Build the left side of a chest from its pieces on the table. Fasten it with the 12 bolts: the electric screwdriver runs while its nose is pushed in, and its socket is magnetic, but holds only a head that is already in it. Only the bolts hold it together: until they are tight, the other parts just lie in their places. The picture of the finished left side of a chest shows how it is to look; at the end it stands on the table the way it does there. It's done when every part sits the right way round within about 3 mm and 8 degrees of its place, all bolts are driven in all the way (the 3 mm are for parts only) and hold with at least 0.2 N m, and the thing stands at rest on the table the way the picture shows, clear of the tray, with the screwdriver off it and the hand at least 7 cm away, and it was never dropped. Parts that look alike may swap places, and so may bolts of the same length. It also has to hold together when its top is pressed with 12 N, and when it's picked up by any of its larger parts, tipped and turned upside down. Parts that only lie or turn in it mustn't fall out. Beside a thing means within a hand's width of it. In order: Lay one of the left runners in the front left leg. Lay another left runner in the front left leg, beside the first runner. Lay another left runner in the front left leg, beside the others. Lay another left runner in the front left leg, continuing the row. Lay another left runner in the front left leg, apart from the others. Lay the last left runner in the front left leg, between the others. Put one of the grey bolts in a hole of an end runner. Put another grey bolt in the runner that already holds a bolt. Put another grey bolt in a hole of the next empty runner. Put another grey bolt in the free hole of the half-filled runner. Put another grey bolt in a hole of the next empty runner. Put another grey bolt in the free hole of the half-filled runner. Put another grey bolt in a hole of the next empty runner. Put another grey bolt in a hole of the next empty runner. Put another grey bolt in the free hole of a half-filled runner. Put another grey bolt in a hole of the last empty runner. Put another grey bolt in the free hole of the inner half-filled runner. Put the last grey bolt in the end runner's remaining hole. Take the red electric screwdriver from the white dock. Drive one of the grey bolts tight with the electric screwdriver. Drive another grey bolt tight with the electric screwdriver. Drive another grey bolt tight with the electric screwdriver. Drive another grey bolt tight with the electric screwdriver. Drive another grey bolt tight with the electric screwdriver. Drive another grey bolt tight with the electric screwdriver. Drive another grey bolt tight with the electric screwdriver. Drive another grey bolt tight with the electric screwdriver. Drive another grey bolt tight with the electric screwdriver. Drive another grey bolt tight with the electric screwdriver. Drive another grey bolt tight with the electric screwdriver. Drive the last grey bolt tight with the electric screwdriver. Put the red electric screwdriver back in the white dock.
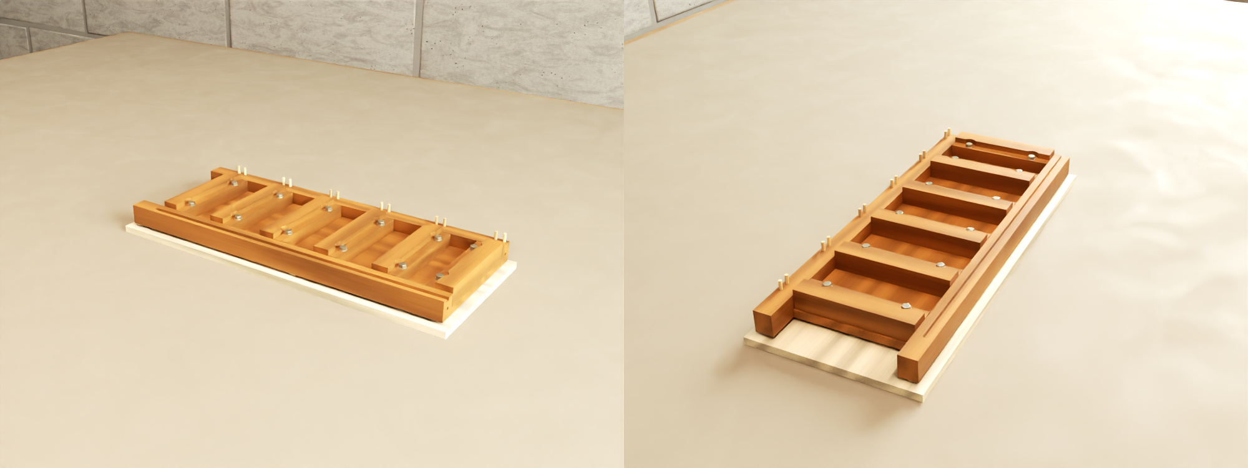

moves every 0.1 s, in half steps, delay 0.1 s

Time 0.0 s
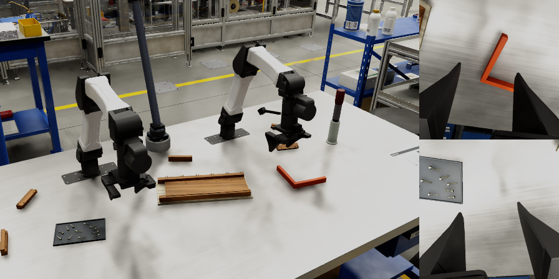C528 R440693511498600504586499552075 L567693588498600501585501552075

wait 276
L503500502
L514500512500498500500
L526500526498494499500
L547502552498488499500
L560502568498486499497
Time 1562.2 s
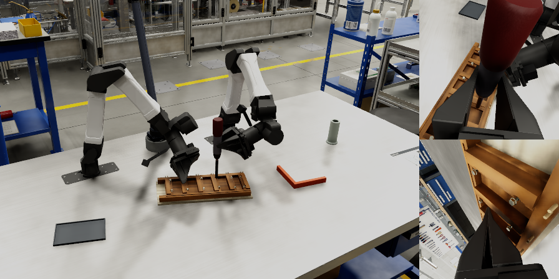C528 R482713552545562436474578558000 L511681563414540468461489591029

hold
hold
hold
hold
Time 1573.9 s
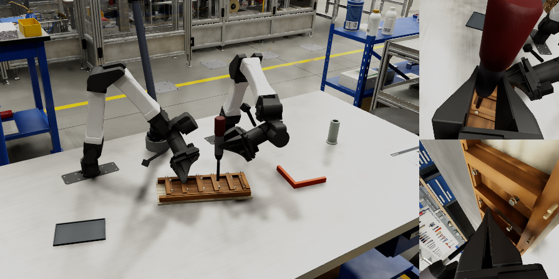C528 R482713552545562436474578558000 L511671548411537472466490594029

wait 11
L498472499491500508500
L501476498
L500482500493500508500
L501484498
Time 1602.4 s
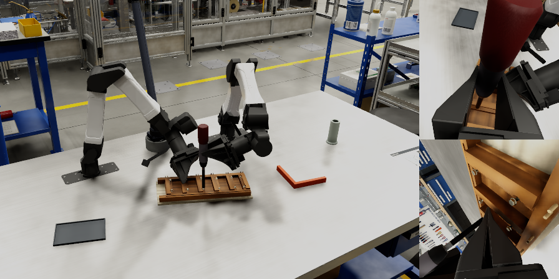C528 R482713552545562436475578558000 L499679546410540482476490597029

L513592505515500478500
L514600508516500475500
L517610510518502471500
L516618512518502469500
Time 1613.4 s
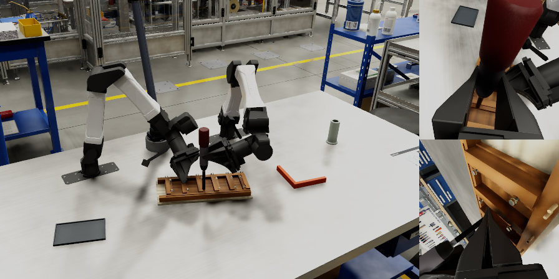C528 R482713552545562436475578558000 L500681546410540482476490596029

L515608511
L514602508516502468500
L512588507513502473500
L511572504511500476500
L505554503508502482500
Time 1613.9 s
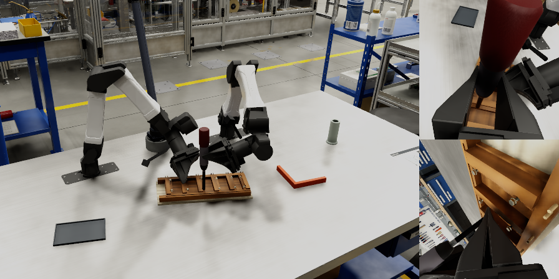C528 R482713552545562436475578558000 L500681546410539482476490597029

L507538499505500487500
L505524498501500494500
L498510499499500497500
L498492499496500503500
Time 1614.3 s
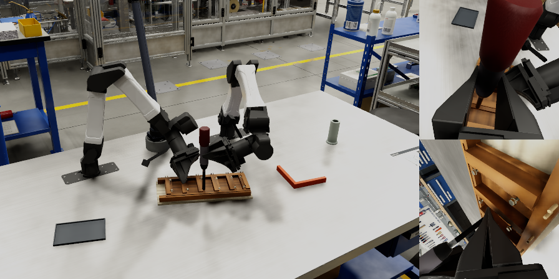C528 R482713552545562436475578558000 L499680546409538482476489597029

L499474497493500508500
L497458496489500512500
L497444498488500516500
L497432498484500521500
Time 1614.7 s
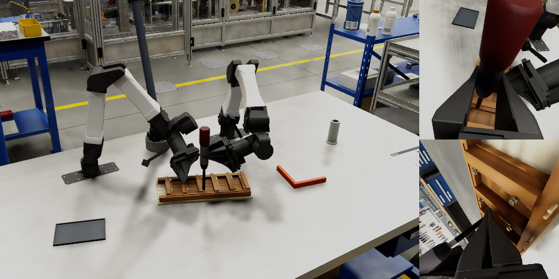C528 R482713552545562436475578557000 L499679546409538482476489596029

L496418500482500524500
L496402500478500527500
L492388502476502530500
L491382504474502529500
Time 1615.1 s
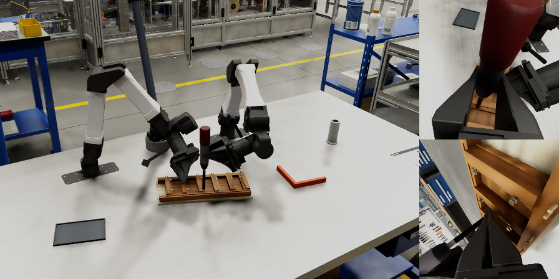C528 R482713552545562436475578557000 L499675547408533481477489597029

L497400501
L498424499486502513500
L495438502491502508500
L497448501493500505500
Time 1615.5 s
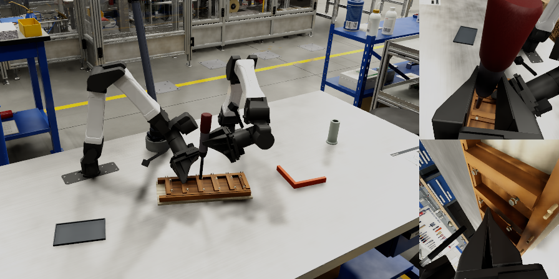C528 R482713552545562436475578557000 L499667547407530480477492597029

L497460501495500502500
L489468499496504500500
L480474495497506501500
L463476493496508503500
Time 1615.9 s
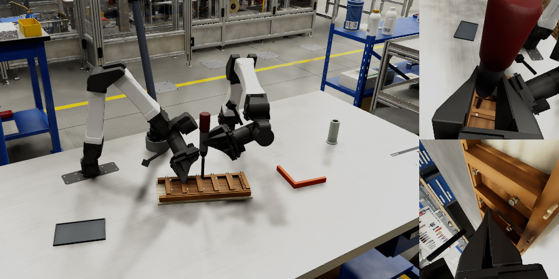C528 R482713552545562436475578557000 L498668546409537482477490597029

L447476493494512506500
L440472492492512509500
L444470494490512510500
L459472495490508510500
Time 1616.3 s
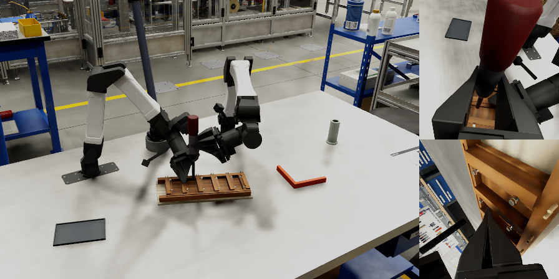C528 R482713552545562436475578557000 L488670545408539489484489598029

L474476497490506510500
L488478498491504511500
L494480499
L496476500
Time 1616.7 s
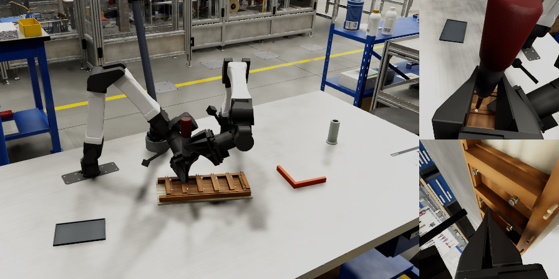C528 R482713552545562436475578557000 L485672545408539491486489599029

hold
hold
hold
hold
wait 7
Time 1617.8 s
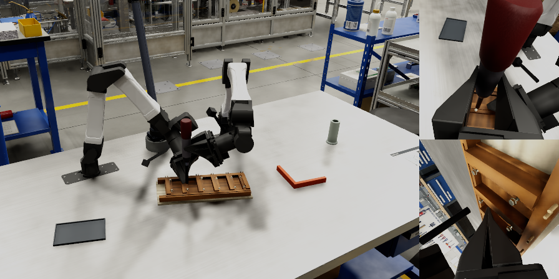C528 R482713552545562436475578557000 L485673545408539491486489598029

hold
hold
hold
hold
hold
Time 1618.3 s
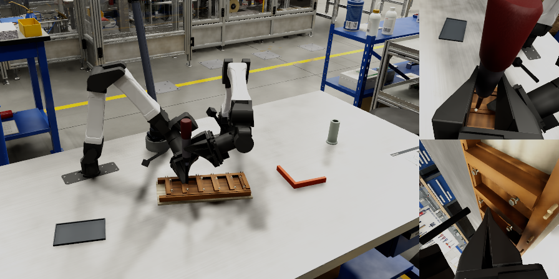C528 R482713552545562436475578557000 L485673545408539491486489598029

hold
hold
hold
hold
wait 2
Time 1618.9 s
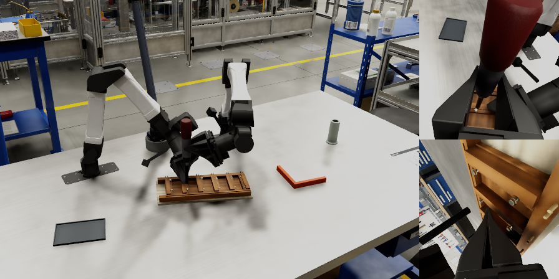C528 R482713552545562436475578557000 L485673545408539491486489598029

hold
hold
hold
hold
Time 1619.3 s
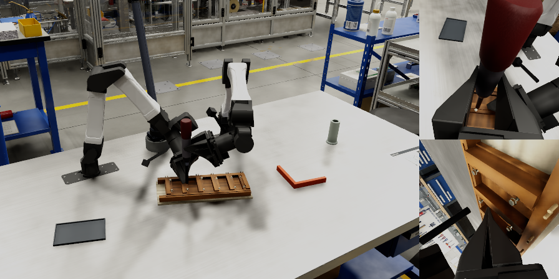C528 R482713552545562436475578557000 L485673545408539491486489598029

hold
hold
hold
hold
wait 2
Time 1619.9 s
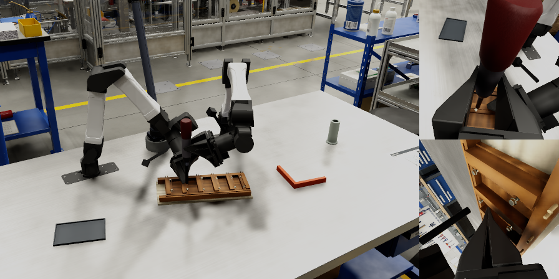C528 R482713552545562436475578557000 L485673545408539491486489598029

hold
hold
hold
hold
hold
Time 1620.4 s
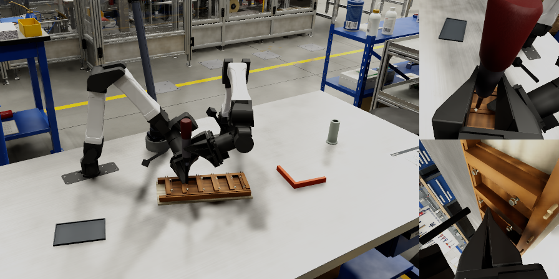C528 R482713552545562436475578557000 L485673545408539491486489598029

hold
hold
hold
L497466498491500511500
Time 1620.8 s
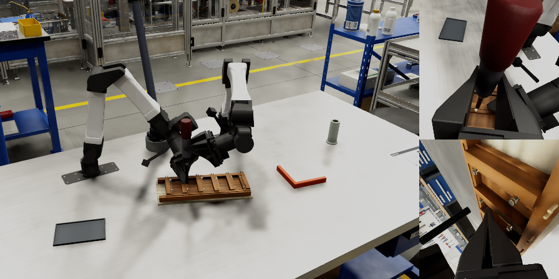C528 R482713552545562436475578557000 L485673545408539491486489598029

L499466497
L498470499490502513500
L498474499490502513500
L499478497
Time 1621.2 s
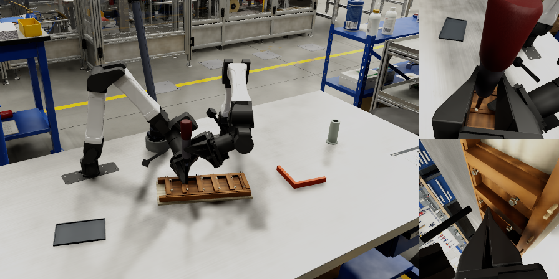C528 R482713552545562436475578557000 L486674545408539491486489598029

L500482496
L501484494
L502486497494500510500
L502484497
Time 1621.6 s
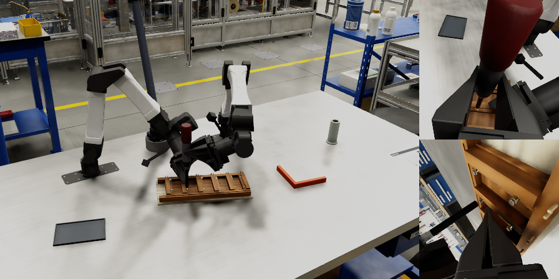C528 R482713552545562436475578557000 L486678544408539491486489598029

L502478497
L503476495492500509500
L505474496
L507472495
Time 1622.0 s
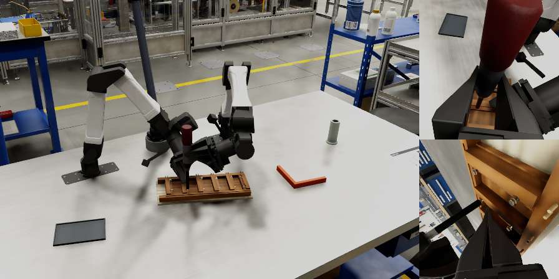C528 R482713552545562436475578557000 L487678544408539491486489598029

L509472496
L511472497
L511472497
L508470498
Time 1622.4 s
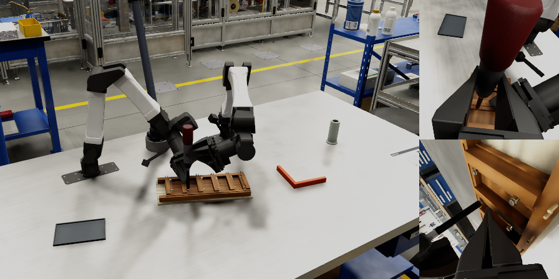C528 R482713552545562436475578557000 L488678544408538491486489598029

L502468501491500508500
L496468503
L497470501492500507500
L496472500493500505500
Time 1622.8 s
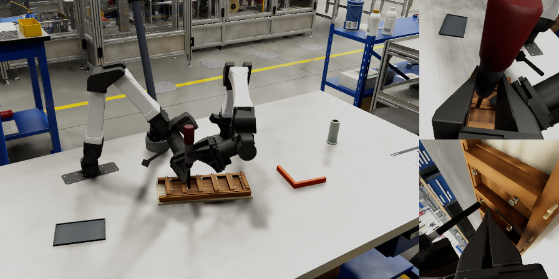C528 R482713552545562436475578557000 L487677545408538491486489598029

L491472500
L488472500
L487474502
L487474502493500505500
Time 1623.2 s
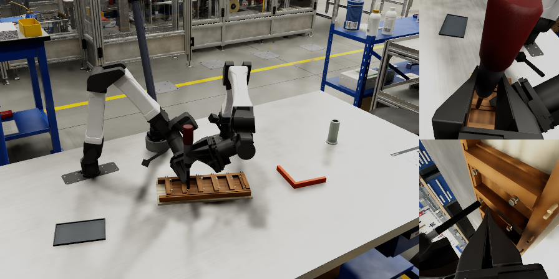C528 R482713552545562436475578557000 L486678545408538491486490598029

L490476501
L490474501493502505500
L487476502493502505500
L486478501
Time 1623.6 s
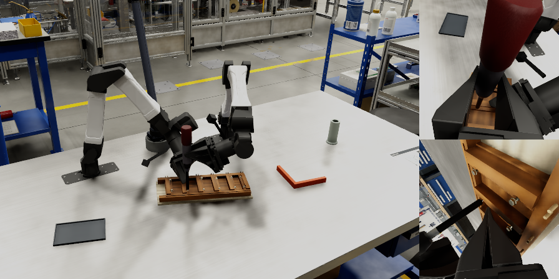C528 R482713552545562436475578557000 L485678545409540490485490598029

L486480501494502506500
hold
L486480504493504505500
hold
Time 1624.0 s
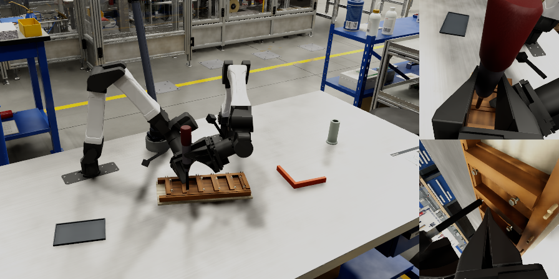C528 R482713552545562436475578557000 L485679545409540490484489598029

hold
hold
hold
hold
